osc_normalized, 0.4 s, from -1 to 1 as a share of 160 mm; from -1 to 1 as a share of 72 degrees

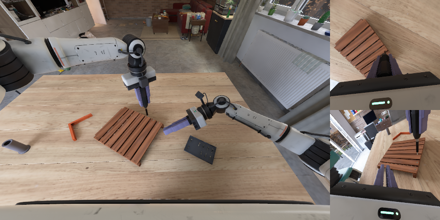R 398 -8 135, -24 88 -42, 85 -2 -53, 9. L 538 103 178, -1 0 -100, 57 -82 -1, 29. Base. Head 0 50. Camera 148 0 581, 64 0 -77, 0 -100 0

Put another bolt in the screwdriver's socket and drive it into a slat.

[-0.131, -0.220, -0.083, -0.397, 0.301, -0.182, 0.85, 0.010, 0.004, -0.061, 0.000, 0.000, 0.000, 1.00, 0.000, 0.000, 0.000, 0.000, 0.000]
